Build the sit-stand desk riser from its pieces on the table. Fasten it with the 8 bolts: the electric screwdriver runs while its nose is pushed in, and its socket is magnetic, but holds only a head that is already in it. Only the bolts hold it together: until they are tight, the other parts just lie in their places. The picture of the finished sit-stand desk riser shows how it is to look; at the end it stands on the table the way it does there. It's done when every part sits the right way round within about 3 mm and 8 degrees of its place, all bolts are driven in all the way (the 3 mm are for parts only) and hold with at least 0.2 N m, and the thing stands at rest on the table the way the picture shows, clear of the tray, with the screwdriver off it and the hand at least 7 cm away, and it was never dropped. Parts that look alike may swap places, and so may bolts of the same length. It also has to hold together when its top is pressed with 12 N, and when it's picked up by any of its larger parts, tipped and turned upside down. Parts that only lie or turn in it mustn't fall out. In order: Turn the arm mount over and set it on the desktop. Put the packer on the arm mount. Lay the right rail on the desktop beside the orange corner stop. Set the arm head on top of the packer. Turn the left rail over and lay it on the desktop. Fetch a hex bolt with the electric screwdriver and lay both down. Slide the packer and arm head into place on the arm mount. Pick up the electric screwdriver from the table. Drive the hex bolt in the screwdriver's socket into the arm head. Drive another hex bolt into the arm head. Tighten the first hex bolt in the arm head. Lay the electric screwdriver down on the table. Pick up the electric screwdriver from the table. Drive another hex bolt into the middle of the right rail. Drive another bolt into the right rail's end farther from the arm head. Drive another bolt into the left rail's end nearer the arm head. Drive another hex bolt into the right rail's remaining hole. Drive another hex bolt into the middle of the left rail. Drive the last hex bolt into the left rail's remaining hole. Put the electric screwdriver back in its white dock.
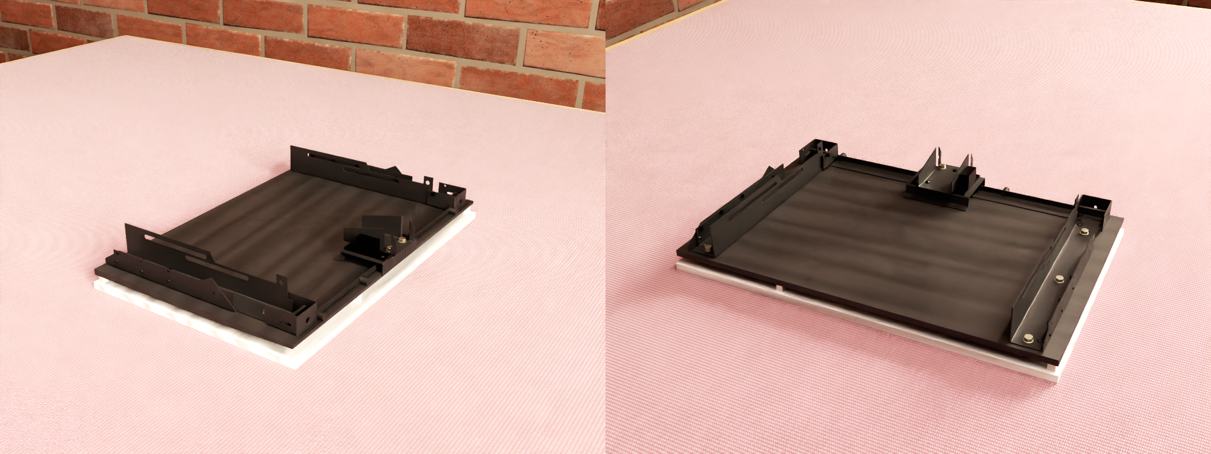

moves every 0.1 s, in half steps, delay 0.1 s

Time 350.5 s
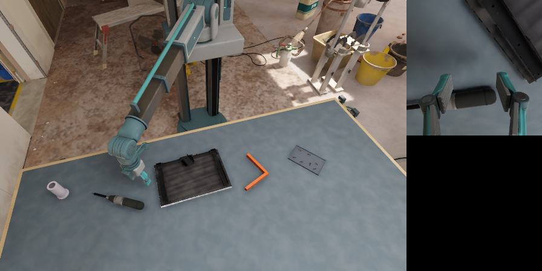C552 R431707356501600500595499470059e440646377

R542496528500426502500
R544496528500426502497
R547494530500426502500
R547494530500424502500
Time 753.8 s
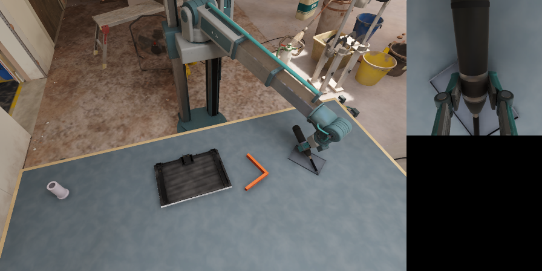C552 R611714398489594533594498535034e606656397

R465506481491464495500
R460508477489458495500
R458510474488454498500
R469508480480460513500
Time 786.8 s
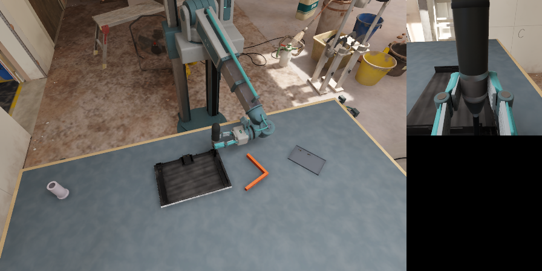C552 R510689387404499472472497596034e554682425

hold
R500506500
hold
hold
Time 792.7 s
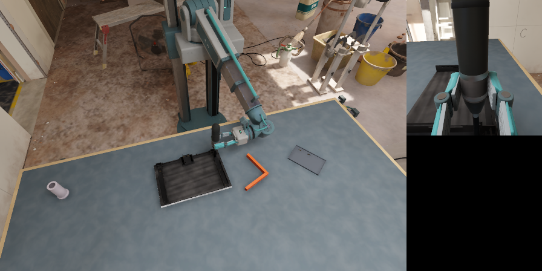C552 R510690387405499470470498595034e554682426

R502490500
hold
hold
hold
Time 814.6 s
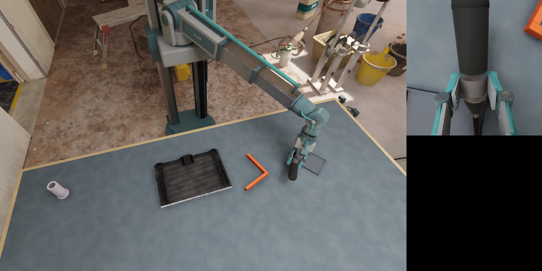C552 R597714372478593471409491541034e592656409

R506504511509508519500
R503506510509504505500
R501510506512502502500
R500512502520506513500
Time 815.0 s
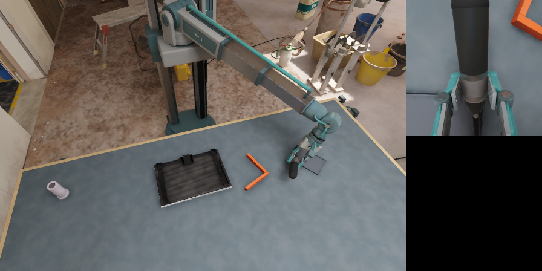C552 R598715374463591479414475546034e601658406

R500512500523508523500
R500508500517506522500
R498502502507502507500
R497500505492494483500
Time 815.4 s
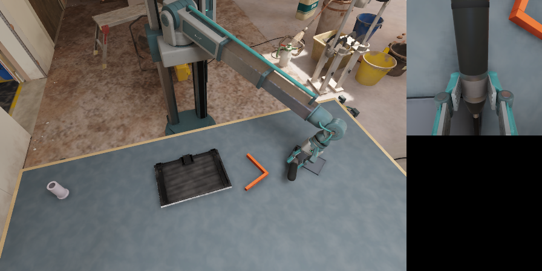C552 R598718373455589491418464545034e606661399

R497498505480488460500
R497498505472482443500
R497500505469480438500
R499500506469478434500
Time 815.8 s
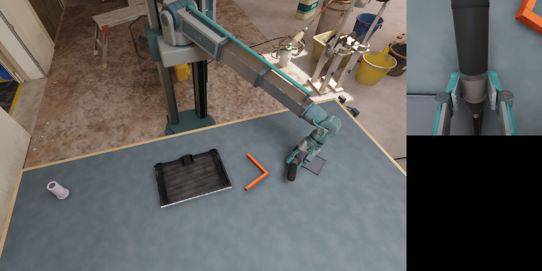C552 R598718374470594484412479544034e597658403

R499500506469478434500
R499498504467478434500
R499498504467480436500
R501496506472482445500
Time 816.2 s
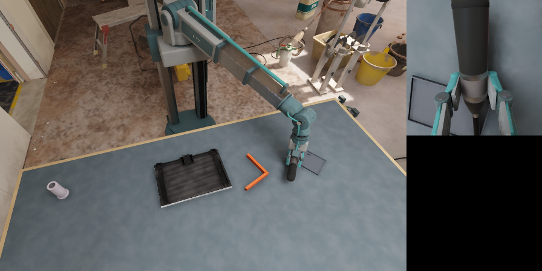C552 R598717374507594467408518534034e577658413

R498496502476486457500
R498494498484490472500
R495492493492494489500
R494488489499500510500
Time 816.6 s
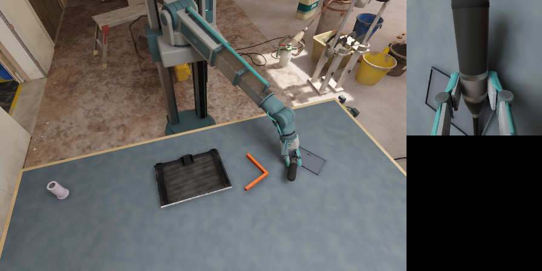C552 R598716374533584457414546523034e563663420

R494482485504508530500
R496478486508514545500
R496478488509518553500
R497480490509516547500
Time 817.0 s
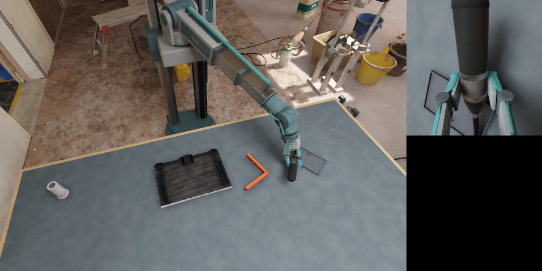C552 R598715372524588458410536526034e567659417

R497484492505512536500
hold
hold
R500494500501502504500
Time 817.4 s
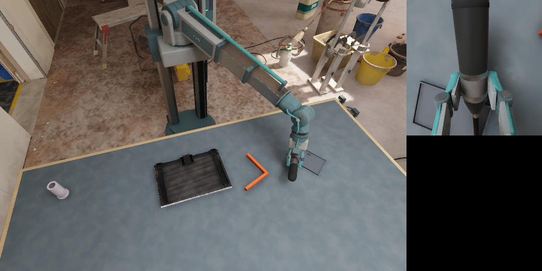C552 R597713370500592461407515533034e579655414

hold
hold
hold
hold
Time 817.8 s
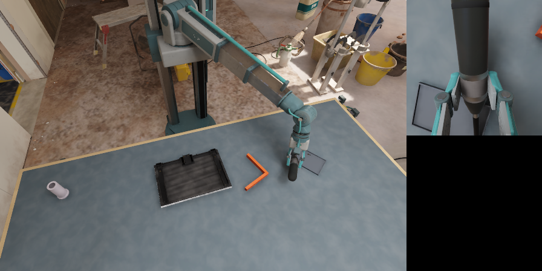C552 R597713370499592461407513534034e580655414

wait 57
R500498502500500502500
R500500502503502508500
R503500506506506517500
R507502507513510533500
R510502513516516544500
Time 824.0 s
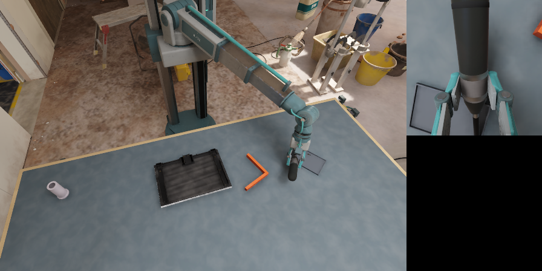C552 R597713371491593464407505537034e584655412

R512502514521518552500
R512502516519518548500
R510502515515512534500
R506502511
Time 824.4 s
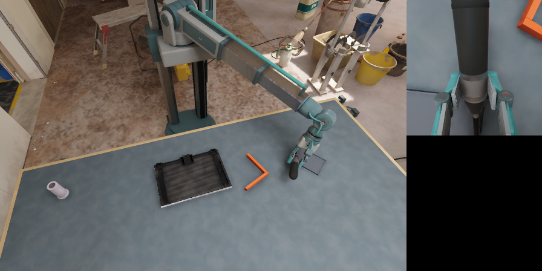C552 R598714373468591475412481543034e597657408

R504502512
R503502508505500503500
R503508504513502504500
R502514502522504511500
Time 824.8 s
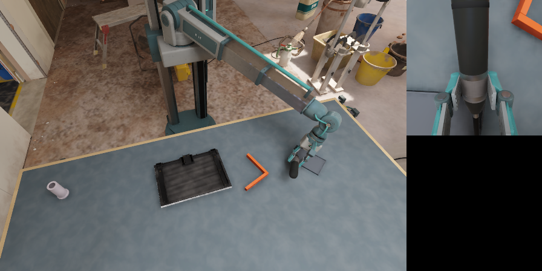C552 R599715374463590478414475545034e602658407

R502514500528510526500
R502508502522510529500
R501502504509502509500
R501500506493492479500
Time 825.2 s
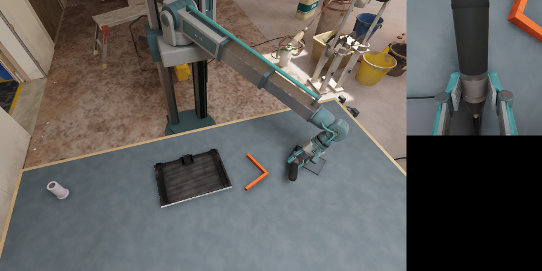C552 R599718373452587491420460544034e607661399

R499498506480486454500
R497498506474482441500
R497498505473480437500
R499500504473480435500
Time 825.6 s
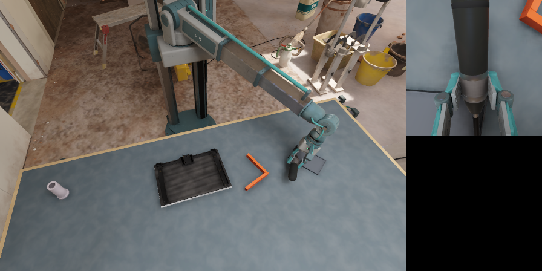C552 R599717374473594481411483542034e599658404

R499500504471478435500
R499500504471478435500
R499500504469480436500
R501500504472482441500
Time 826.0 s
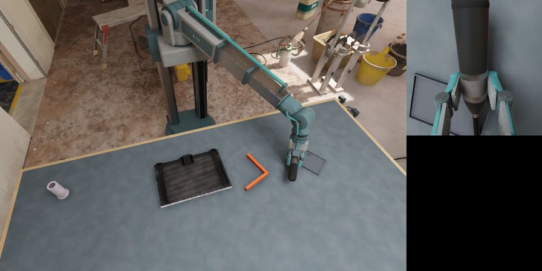C552 R599717374509594466407521531034e579658413

R501498506477486453500
R500494502481488468500
R497494494
R496490488496498499500
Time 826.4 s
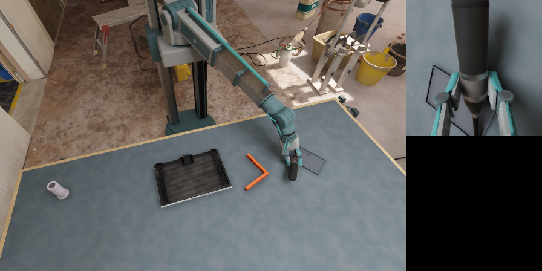C552 R599716374535583457414547521034e562663420

R494486485500504518500
R494480485505510534500
R496478486507516548500
R496478488509518551500
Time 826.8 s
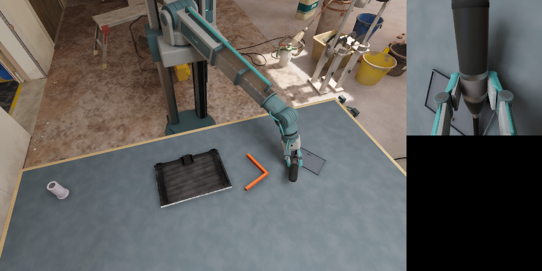C552 R599715372526587458410538523034e565661418

R497480490506514544500
R497484494504510532500
R498490498502506518500
R500492500
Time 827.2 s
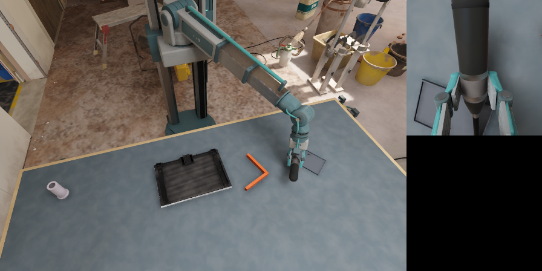C552 R598713370503592460406516531034e578656414

hold
hold
hold
hold
hold
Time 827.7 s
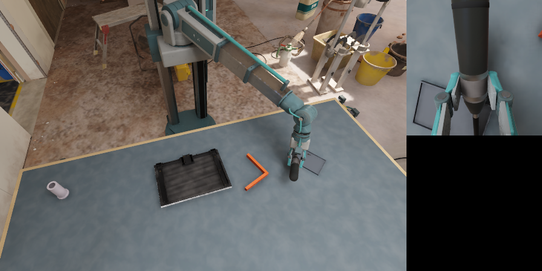C552 R598712370500592461406514532034e580655414

hold
hold
hold
hold
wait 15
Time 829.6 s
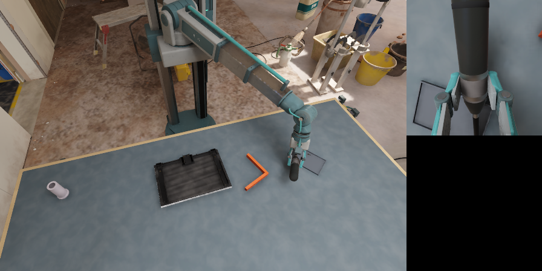C552 R598712370500592461406514532034e580655414

hold
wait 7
R497482496
R496460488
R482446484497512494500
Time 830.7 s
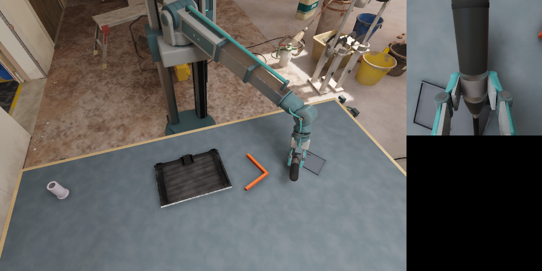C552 R598711370500592461406514532034e580655414

R466446485496526484500
R448458487492540473500
R438470488491550465500
R432480489493556461500
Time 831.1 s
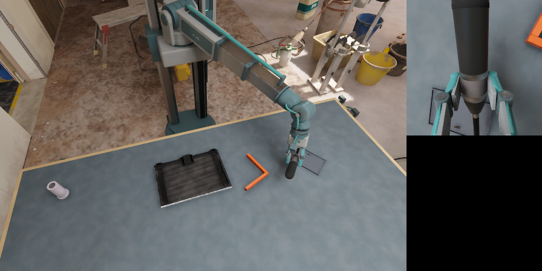C552 R592704368503591458413523544034e575648413

R434484489494558458500
R434486489494558456500
R434486491496558456500
R434484493496558454500
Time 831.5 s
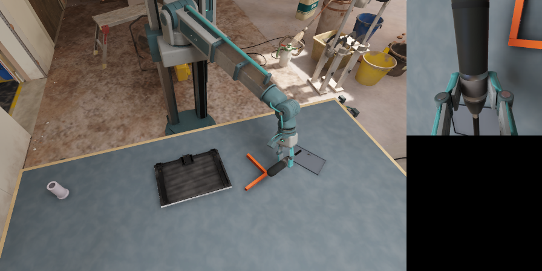C552 R580701366509588454438542567034e562647415

R432484493498556454500
R434484493499556452500
R434484493501554451500
R436486493501554451500
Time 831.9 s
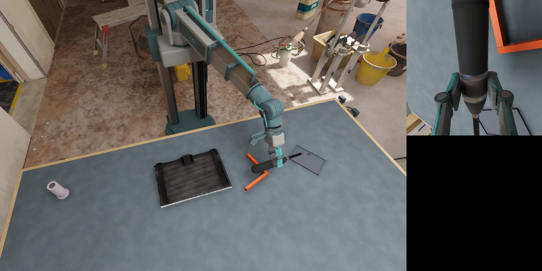C552 R569700365517584449474554580034e549648417

R434488493503554451500
R432488493505554451500
R430488494507552449500
R430486494507550449500
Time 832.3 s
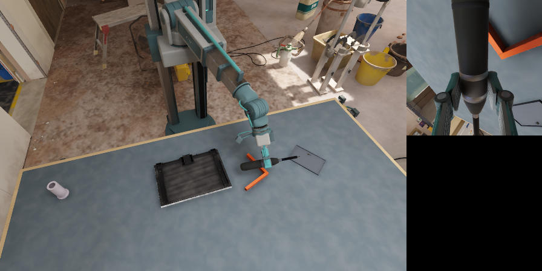C552 R558699364524580445514553583034e536648420

R430484494509550446500
R430484492509548446500
R430484490511548446500
R428484490511546446500
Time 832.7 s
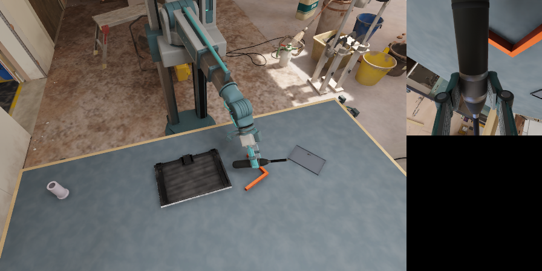C552 R546698364532574441554537576034e520649422

R428484488512546444500
R428484490514546443500
R430486492516544443500
R430484494518542443500
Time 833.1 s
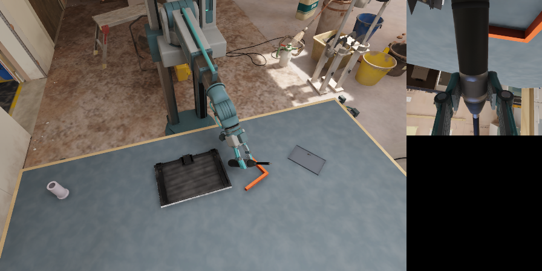C552 R536697363538568438576515563034e510650423

R430484494518540441500
R430482494518540441500
R432484491520538441500
R432486491520538441500
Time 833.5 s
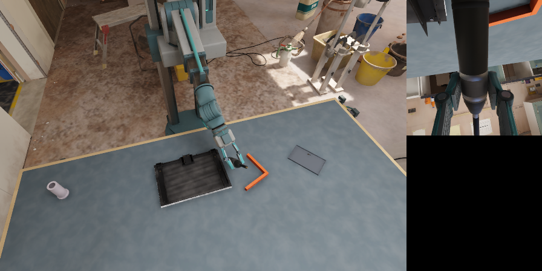C552 R526695363545561435588483544034e498651424

R432486489522536440500
R430486492524534438500
R432484491524532438500
R432484493524532438500
